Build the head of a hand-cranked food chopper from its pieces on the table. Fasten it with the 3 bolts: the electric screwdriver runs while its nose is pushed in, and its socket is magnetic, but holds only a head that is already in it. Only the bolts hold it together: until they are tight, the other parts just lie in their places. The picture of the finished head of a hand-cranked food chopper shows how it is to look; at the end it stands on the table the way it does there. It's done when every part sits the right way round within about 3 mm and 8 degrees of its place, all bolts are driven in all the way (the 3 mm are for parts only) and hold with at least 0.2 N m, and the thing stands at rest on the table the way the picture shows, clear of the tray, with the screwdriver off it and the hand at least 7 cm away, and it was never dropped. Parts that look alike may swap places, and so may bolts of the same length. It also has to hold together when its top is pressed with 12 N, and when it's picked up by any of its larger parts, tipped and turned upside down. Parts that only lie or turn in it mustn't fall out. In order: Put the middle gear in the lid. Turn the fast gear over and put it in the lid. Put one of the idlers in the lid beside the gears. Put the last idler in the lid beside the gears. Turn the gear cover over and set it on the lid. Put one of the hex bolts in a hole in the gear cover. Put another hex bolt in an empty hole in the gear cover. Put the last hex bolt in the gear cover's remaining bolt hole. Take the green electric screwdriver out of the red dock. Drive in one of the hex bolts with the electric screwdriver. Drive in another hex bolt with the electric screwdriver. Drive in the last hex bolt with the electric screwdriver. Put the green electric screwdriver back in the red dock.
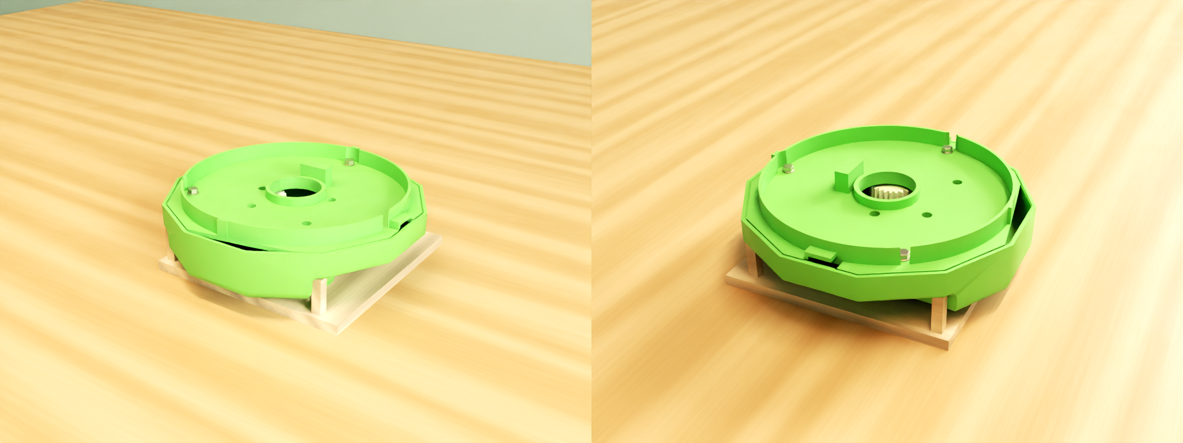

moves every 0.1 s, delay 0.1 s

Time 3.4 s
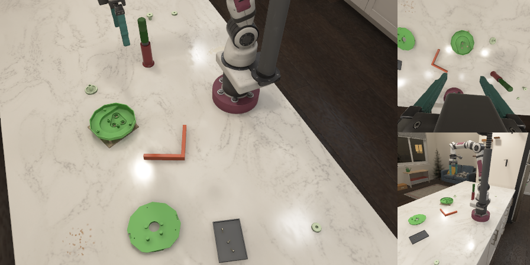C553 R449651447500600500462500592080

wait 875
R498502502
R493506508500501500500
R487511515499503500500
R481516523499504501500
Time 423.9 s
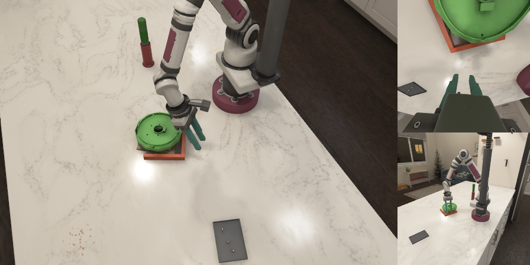C553 R504721402538591487539497592026

R533497469493510485485
R531496468493511485500
R528495467492511486500
R525495466492511487500
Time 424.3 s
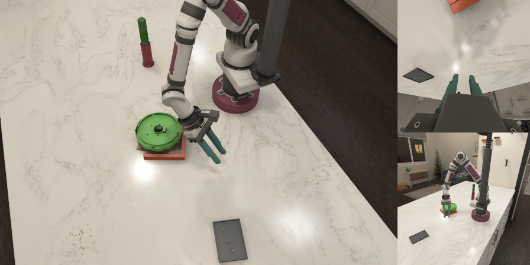C553 R519720389554580473551495586026

R522495465492512487500
R518495465492513488500
R514496465492514489500
R510497465492515490500
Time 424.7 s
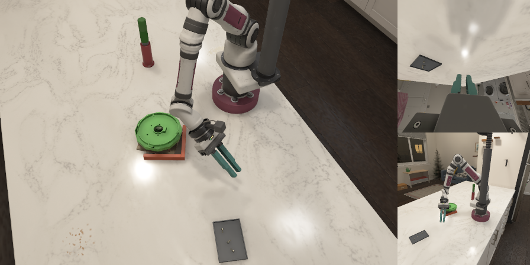C553 R529718374561566455563494577011

R507498466492515492500
R503499468492516493500
R499501469493517494500
R494503471494517496500
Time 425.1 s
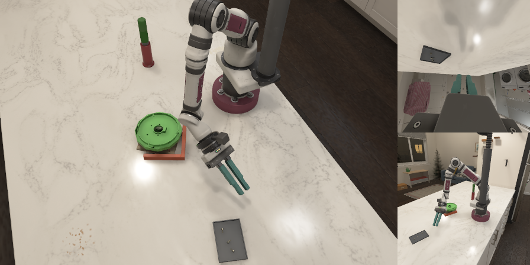C553 R532716359556552436578493562011

R491505473494518497500
R488507476494518498500
R485508479495518500500
R482510483496519502500
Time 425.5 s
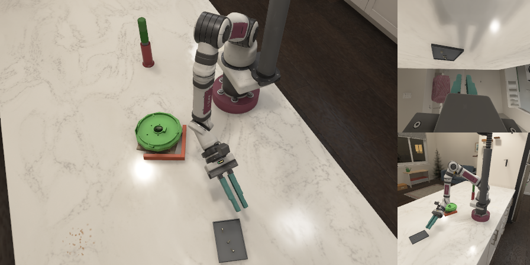C553 R528718347541543419591493542011

R480512487497519503500
R479515491498518503500
R479517494498516504500
R486518497499510503500
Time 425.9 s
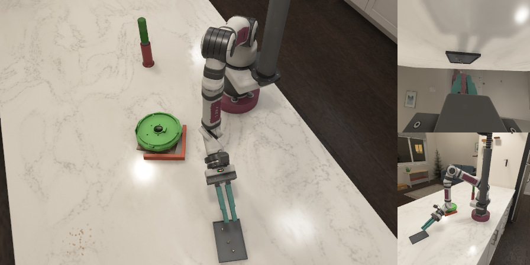C553 R521722341520540410598496520011

R495517500500505502500
R499511501500502501500
hold
R500501500
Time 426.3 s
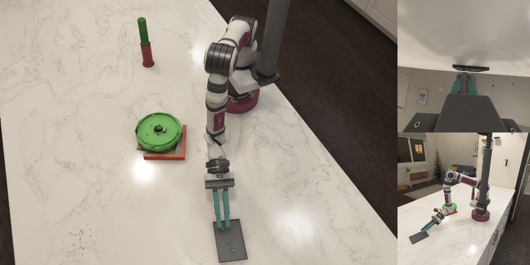C553 R516730340507539408600500507011

hold
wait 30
R499501500500499500500
R499503499
R499505499500499500500
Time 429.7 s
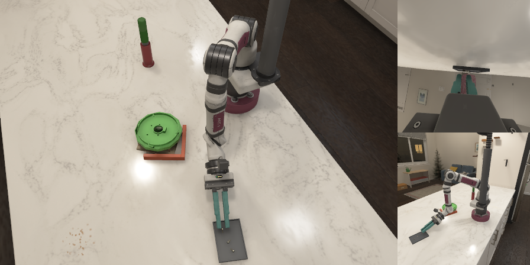C553 R516730340507539408600500508011

R499505500
R499504500
R500504500
R500503500
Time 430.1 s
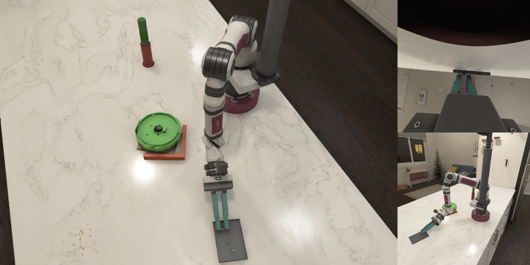C553 R516732340508539408600500509011

R500502501500500500497
R500502501500500500507
R500501500
hold
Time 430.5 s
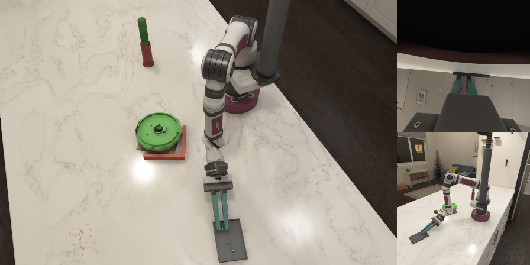C553 R516733340508539408600500509007

R500500500500500500497
R500500500500500500497
hold
hold
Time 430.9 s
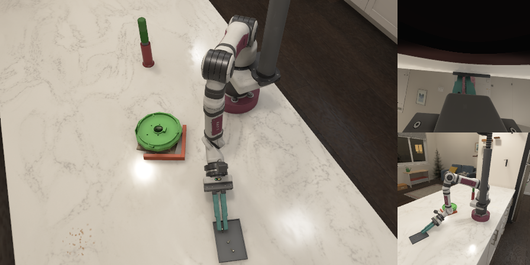C553 R516733340508539408600500509006

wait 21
R501496500
R501487500500499499500
R506480501500497496500
R514476502501492492500
R521476505502488489500
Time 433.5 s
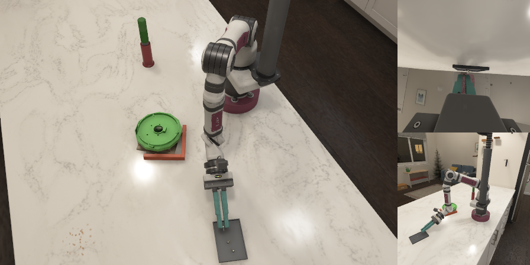C553 R517728340511539408599497511006

R523478508503487488500
R522480512505487488500
R520482515506486489500
R518484518507486490500
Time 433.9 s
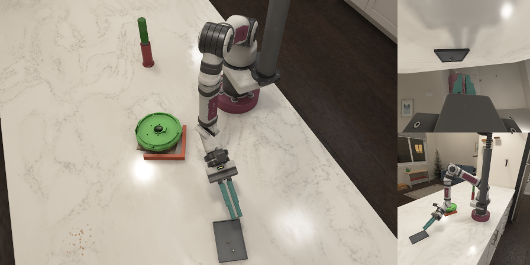C553 R527719343533540414594480527006

R517486522508486491500
R514489526510485492500
R511491530511485493500
R508493533512486495500
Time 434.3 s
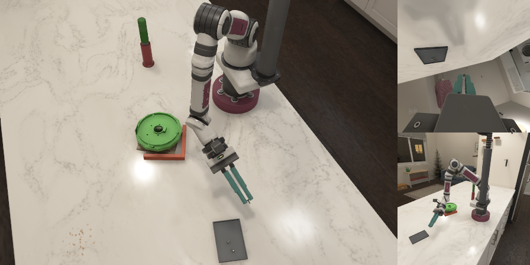C553 R534712353555544428583464542006

R504495535514487498500
R499498537515488500500
R495501538515488501500
R491503539515489503500
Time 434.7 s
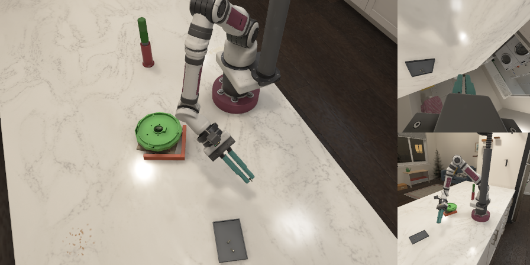C553 R535710368568553449574452548006

R486504540516490505500
R482506540516491506500
R478507540515492508500
R474507539515493510500
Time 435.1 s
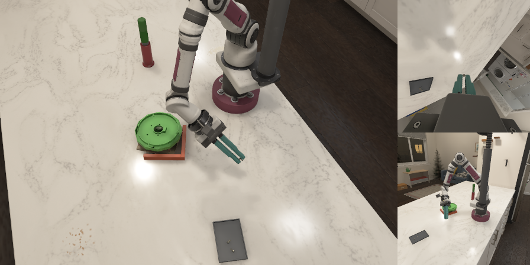C553 R530712385569566472570446546006

R471508537515494511500
R468508536514495513500
R465507535513496514500
R463507534513496514500
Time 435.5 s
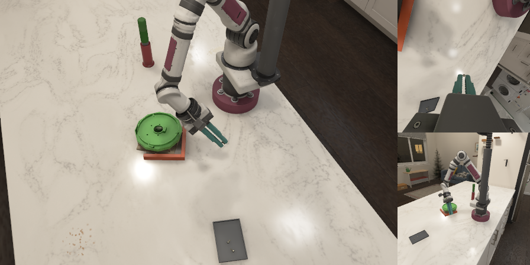C553 R517715402559580492575449541006

R461506532512497515500
R458505530511498517500
R457503529510498517500
R456502527509498517500
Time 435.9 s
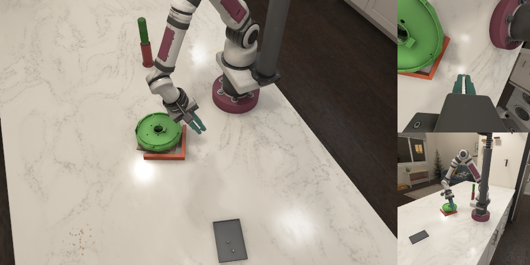C553 R501717416541591508584459536006

R455501526508499518500
R455499524508500519500
R454498523507500519500
R455499521506500518500
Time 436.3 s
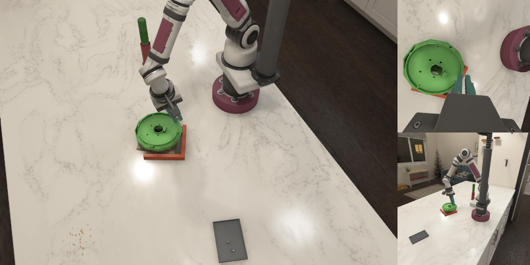C553 R481718427517597519592478533006

R458502518504500517500
R467507513503499514500
R483513506502499508500
R495513502
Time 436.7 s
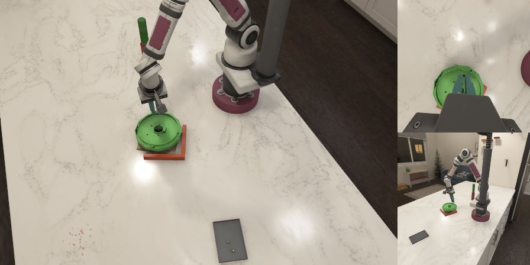C553 R464719435495597524595497532006

R499507501
hold
hold
hold
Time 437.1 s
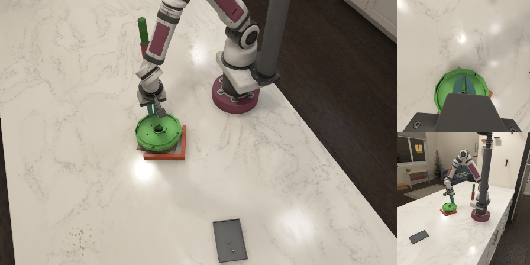C553 R463722436492596525595499532006

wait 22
R500502500501501499500
R500503500501501497500
R501504500501500497500
R500504500
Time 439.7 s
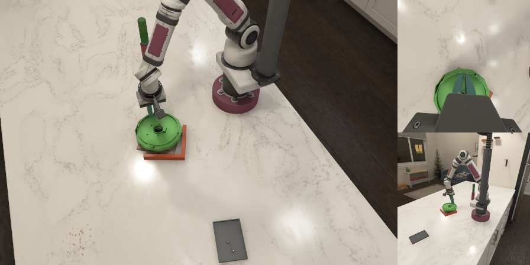C553 R463723436494596526595497531006

R500503500
R500503500
hold
R500502500
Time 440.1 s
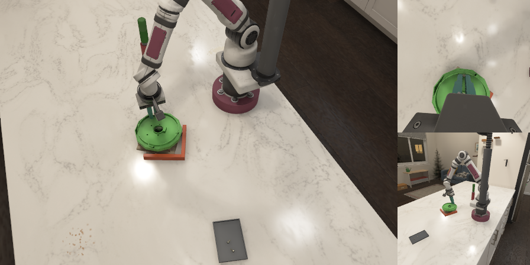C553 R463724436495596527595496531006

R500502500
R500502500
hold
R500501500
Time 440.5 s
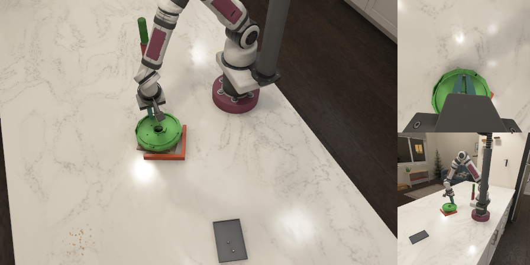C553 R463725436495596527595496531006

hold
hold
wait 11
R500500500500500500505
hold
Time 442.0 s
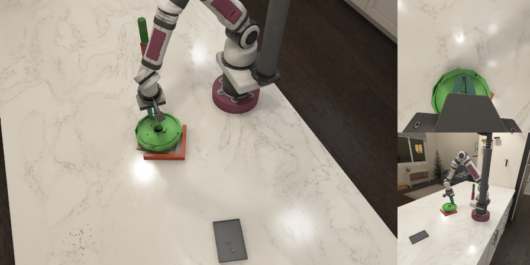C553 R463726436495596527595496531006

hold
hold
R500499500
R500496499
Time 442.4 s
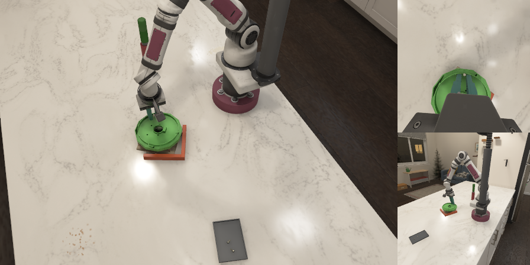C553 R463726436495596527595496531011

R500492498
R501491497
R501493498
R500496499
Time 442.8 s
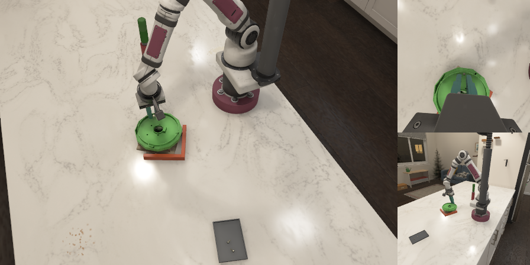C553 R463723435495596527595496532011

hold
hold
hold
hold
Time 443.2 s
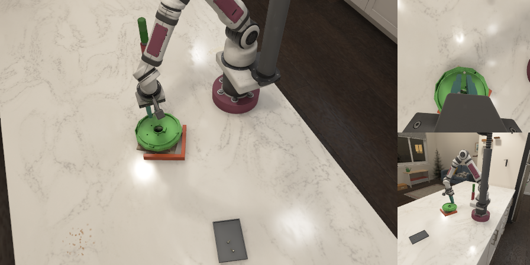C553 R463722435495596527595496531011

hold
hold
hold
hold
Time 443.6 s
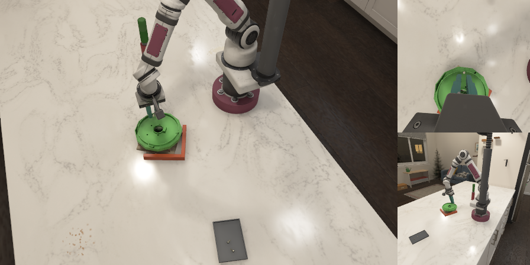C553 R463722435495596527595496531011

hold
hold
hold
hold
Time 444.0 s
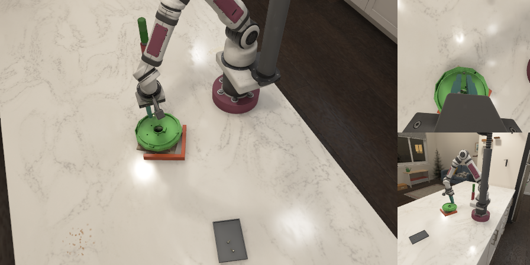C553 R463722435495596527595496531011

hold
hold
hold
hold
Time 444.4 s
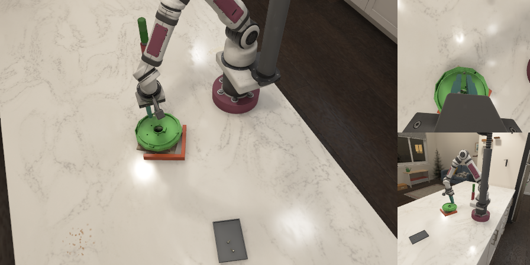C553 R463722435495596527595496531011

hold
hold
hold
hold
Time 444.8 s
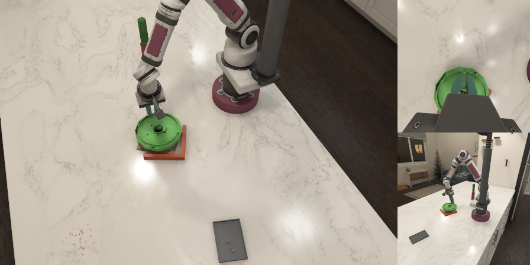C553 R463722435495596527595496531011

hold
hold
hold
hold
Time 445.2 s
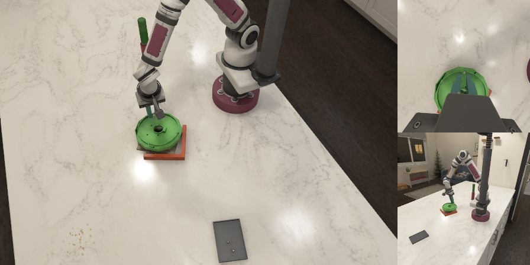C553 R463722435495596527595496531011

hold
hold
hold
hold
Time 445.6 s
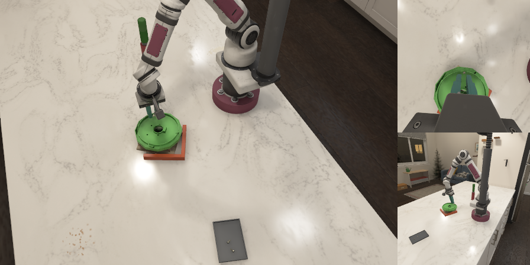C553 R463722435495596527595496531011

hold
hold
hold
hold
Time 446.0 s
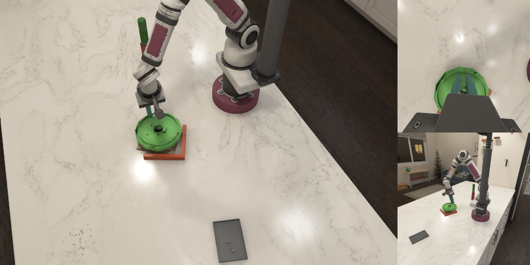C553 R463722435495596527595496531011

hold
hold
hold
hold
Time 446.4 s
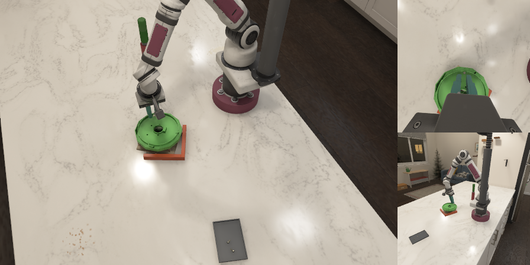C553 R463722435495596527595496531011

hold
hold
hold
hold
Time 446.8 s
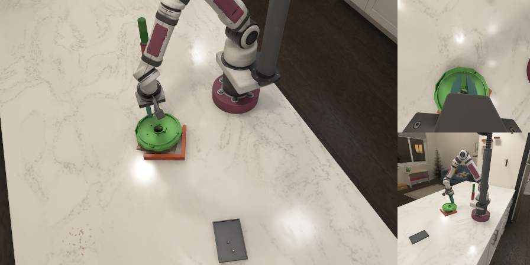C553 R463722435495596527595496531011

hold
hold
hold
hold
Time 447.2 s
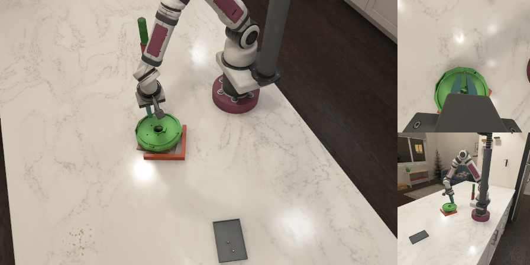C553 R463722435495596527595496531011

hold
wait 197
R500499499
R500495496500499500500
R500489490500497499500
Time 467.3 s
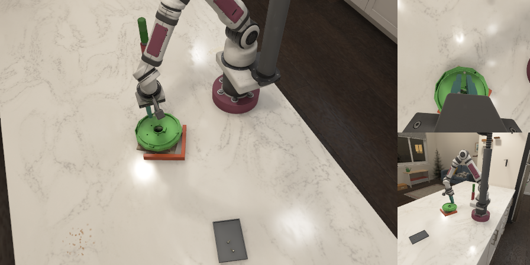C553 R463721434495596527595496532011

R498491480499491498500
R497498472499485498500
R498502467499483498500
R499503465498482498500
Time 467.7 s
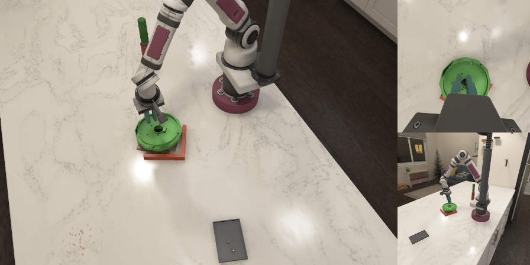C553 R462719425493597525588494546011

R500503465498481498500
R502503465498481498500
R504503464498482498500
R505503464498482498500
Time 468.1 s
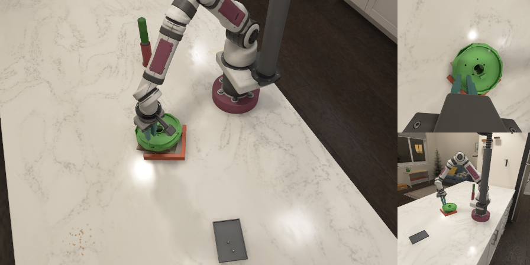C553 R463720410490597521572492569011

R506503465498482498500
R508502465498482498500
R511503465498481498500
R512503465498481498500
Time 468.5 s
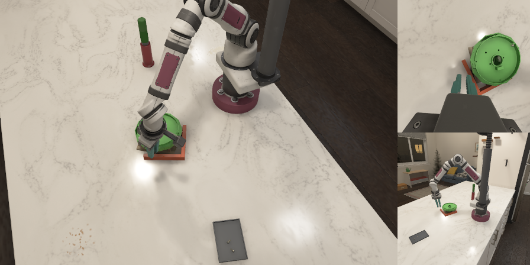C553 R466721394488598517550491586011

R513503466498482498500
R515503466498482498500
R517503466498481498500
R518503467498481498500
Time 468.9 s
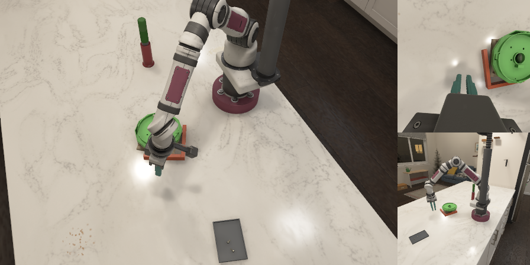C553 R472722379486598512525492597011

R520503468498481498500
R521503469499482498500
R522503470499482498500
R524504470498481498500
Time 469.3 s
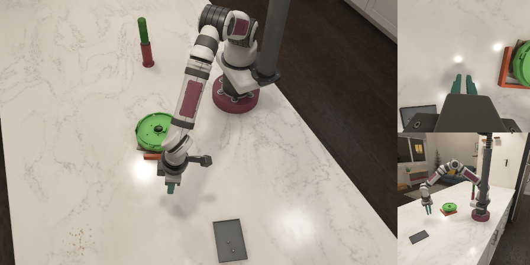C553 R481723365486599507497492600011

R526504471498481498500
R527503472498482499500
R528503473498482499500
R529503473498481498500
